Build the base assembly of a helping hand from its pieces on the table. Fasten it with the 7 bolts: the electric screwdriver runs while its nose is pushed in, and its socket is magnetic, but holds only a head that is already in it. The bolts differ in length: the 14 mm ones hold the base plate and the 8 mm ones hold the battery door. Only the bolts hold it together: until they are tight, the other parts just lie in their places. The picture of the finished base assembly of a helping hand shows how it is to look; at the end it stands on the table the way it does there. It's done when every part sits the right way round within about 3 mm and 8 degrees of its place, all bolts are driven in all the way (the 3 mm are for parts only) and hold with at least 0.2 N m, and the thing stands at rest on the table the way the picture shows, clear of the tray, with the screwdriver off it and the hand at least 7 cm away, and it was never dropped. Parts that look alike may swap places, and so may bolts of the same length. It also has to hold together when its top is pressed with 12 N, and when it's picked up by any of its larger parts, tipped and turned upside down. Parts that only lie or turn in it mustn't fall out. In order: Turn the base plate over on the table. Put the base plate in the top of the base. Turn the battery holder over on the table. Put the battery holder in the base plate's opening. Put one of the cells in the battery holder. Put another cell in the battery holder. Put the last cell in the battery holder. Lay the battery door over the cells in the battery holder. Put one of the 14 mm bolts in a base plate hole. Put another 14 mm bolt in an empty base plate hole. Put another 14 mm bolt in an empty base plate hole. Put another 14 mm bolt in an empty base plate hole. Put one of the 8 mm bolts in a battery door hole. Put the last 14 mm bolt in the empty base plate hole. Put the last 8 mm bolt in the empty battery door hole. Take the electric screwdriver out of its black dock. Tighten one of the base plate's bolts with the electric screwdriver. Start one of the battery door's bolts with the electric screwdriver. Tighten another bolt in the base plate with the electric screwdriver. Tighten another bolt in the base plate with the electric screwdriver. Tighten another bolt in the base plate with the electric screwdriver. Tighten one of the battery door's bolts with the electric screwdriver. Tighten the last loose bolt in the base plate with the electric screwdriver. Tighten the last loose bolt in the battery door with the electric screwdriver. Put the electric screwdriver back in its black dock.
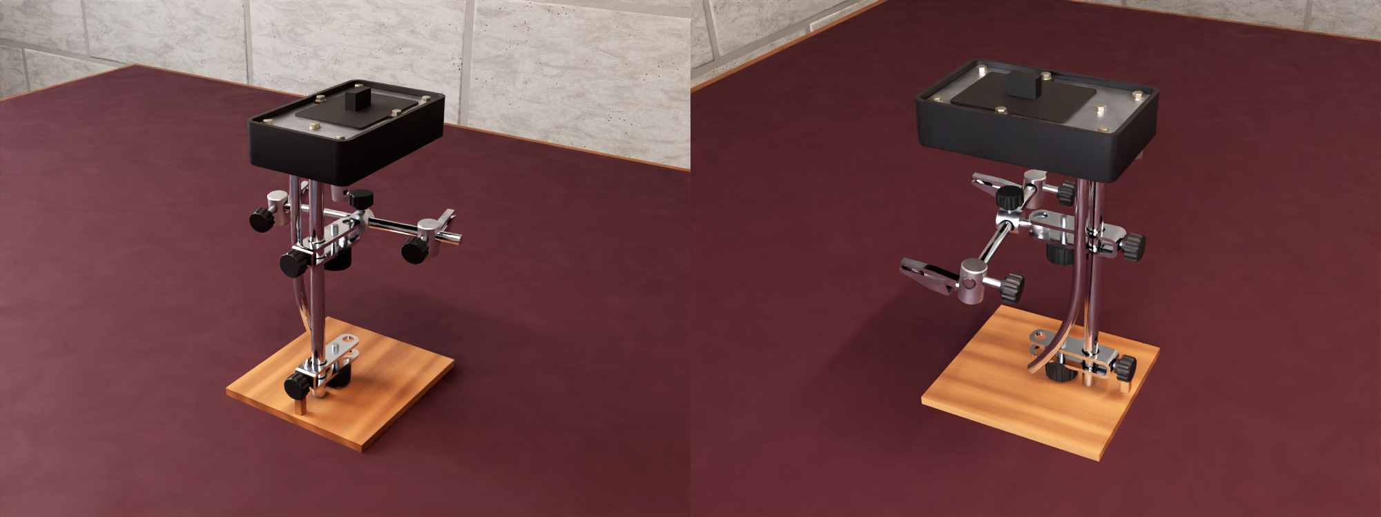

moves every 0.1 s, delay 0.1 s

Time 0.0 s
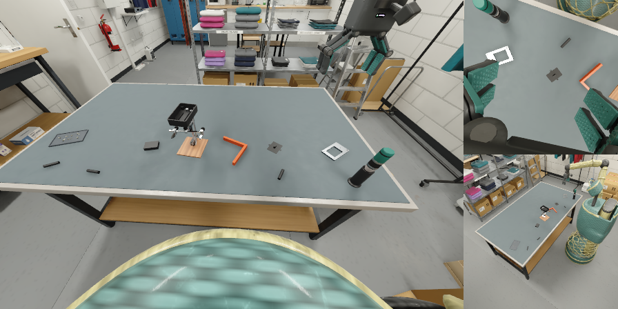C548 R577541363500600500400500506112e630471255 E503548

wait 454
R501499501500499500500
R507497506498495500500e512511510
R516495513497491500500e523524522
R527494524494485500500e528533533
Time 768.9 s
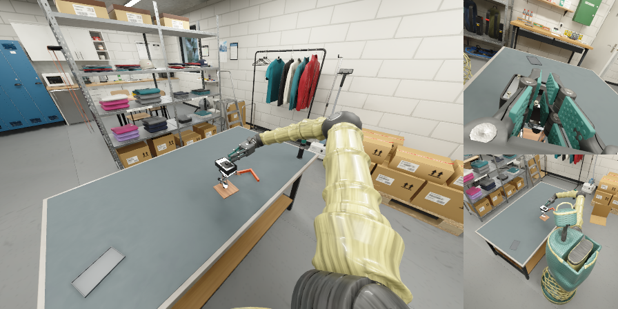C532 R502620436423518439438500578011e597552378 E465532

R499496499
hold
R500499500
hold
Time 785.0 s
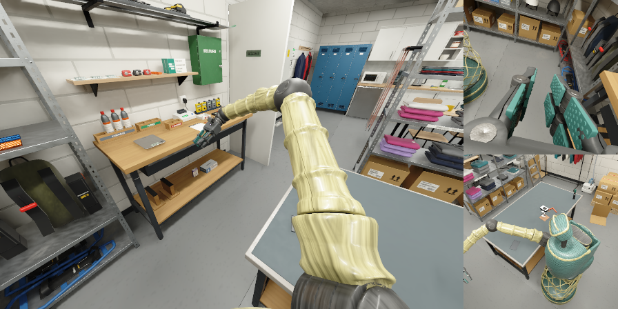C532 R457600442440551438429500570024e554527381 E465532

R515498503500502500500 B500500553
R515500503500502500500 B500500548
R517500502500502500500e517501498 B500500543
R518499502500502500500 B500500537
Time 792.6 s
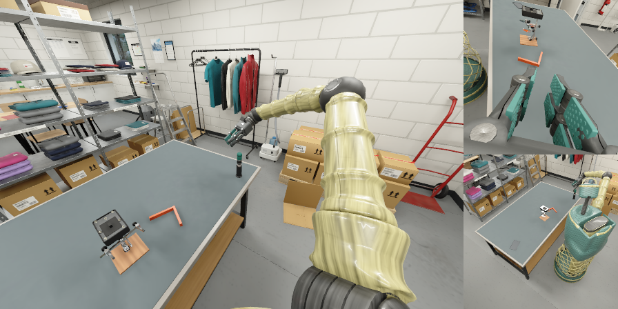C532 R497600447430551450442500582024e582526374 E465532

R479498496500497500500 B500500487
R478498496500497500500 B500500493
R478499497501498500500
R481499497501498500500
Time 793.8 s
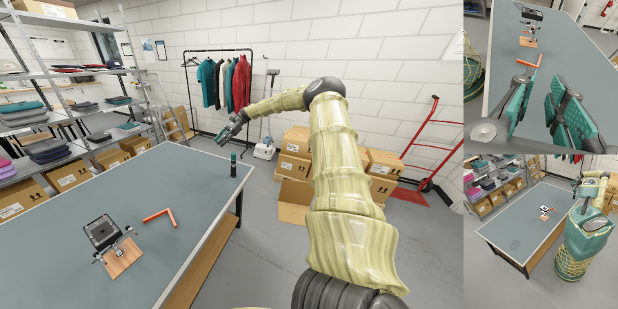C532 R484599446433550446437500578024e573526377 E465532

hold
hold
hold
hold
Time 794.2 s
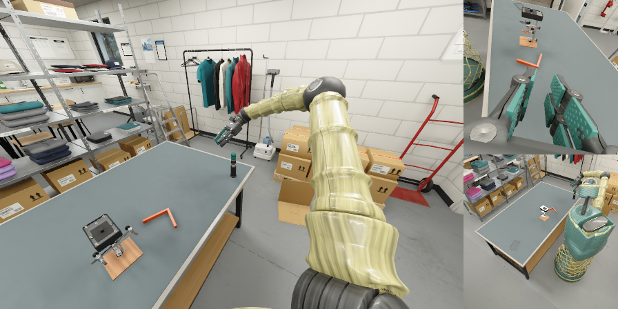C532 R484600446433550446437500578024e573526377 E465532

hold
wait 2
R499499499500500500506
R503496497502498498500
R508491495504495496507
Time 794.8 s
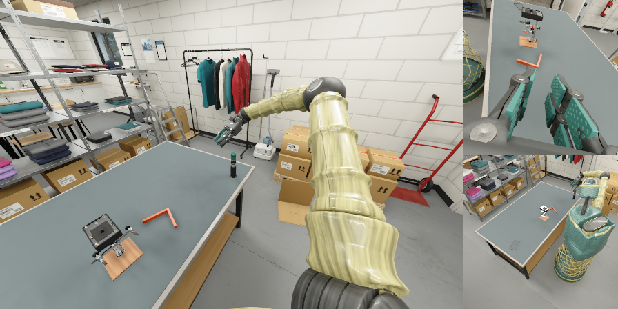C532 R484600446433551446437500578031e573526377 E465532

R514483492507491493500
R519478490510487489506
R520478491513484487500
R519483494515483487506
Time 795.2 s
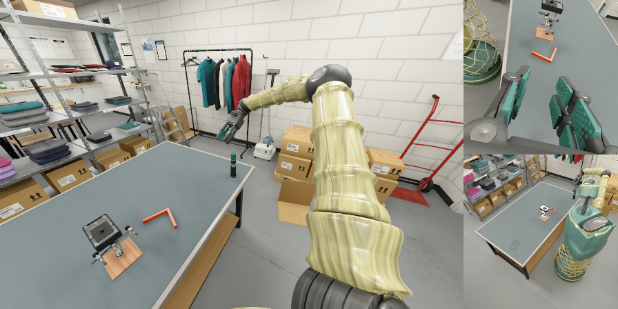C532 R492591443452568444424499565039e570515372 E465532

R518493501516482488500
R516504508517482489505
R512514515517482490500
R508523519518482491506
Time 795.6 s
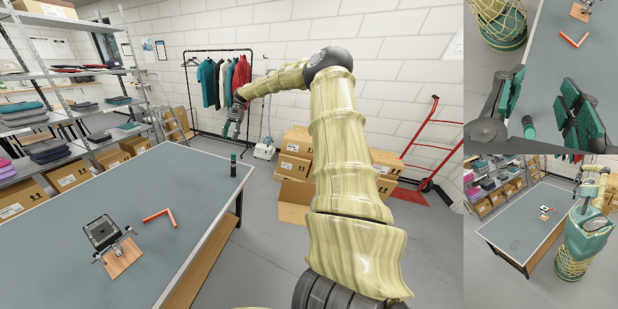C532 R499591445475584453411499546052e565508369 E465532

R505529524519482492500
R505530527520483493506e486501503
R506532528520483495500
R506533527520483497503
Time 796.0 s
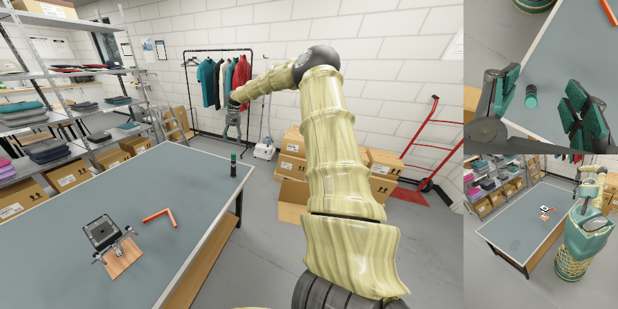C532 R502603456494596474402500520066e557507370 E465532

R505534524519484498500
R504535520516487499500
R502532512511492500500
R500526505505496500500
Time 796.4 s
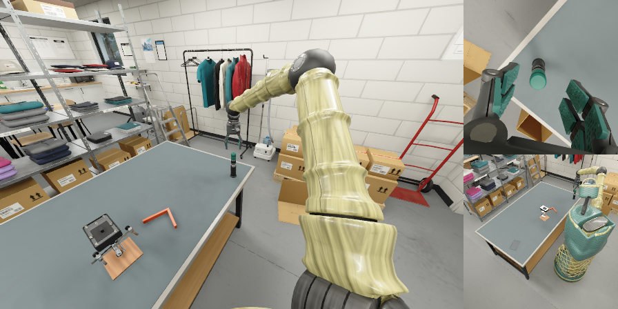C532 R504620466500600498400500498070e556510371 E465532

R499516501502499500500e501506504
hold
hold
hold
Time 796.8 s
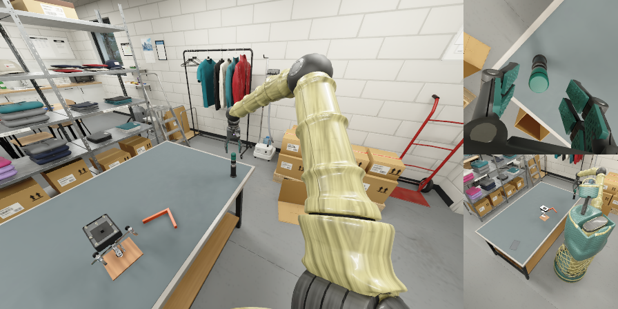C532 R504624466500600500400500497070e556512373 E465532

hold
hold
hold
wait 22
R500501500500500500491
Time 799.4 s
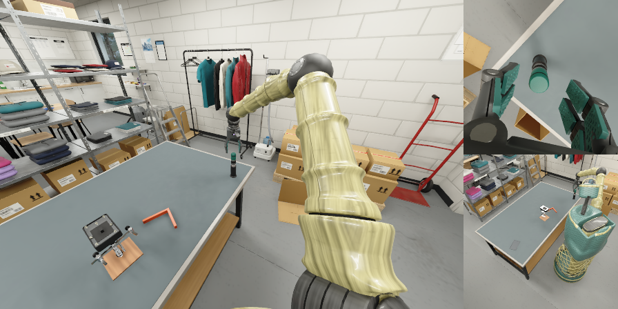C532 R504624466500600500400500497070e556512373 E465532

R500507501
R500513502500500500483
R501518502
R501519501
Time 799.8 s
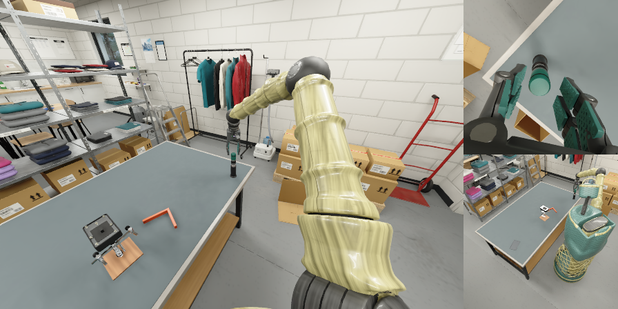C532 R504629467500600500400500497053e555513374 E465532

R500519500501500500497
R499518500501500500495
R499516500
R500513499
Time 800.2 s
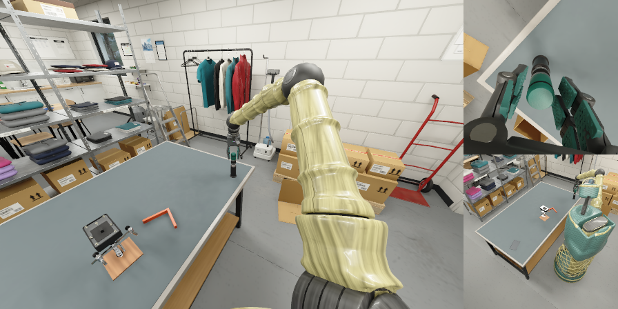C532 R504637467500600500400500497048e554517376 E465532

R500507499
R500501499
hold
hold
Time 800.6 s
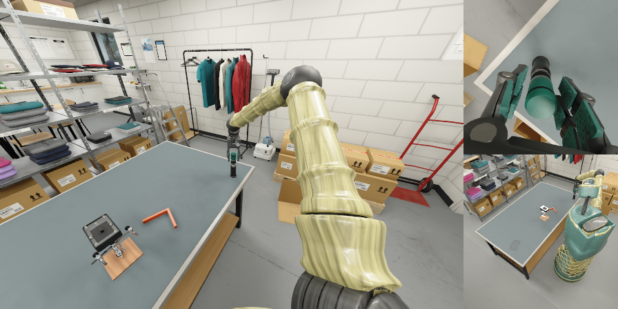C532 R504640467500600500400500497048e553519377 E465532

Re479492497
hold
hold
R500499499
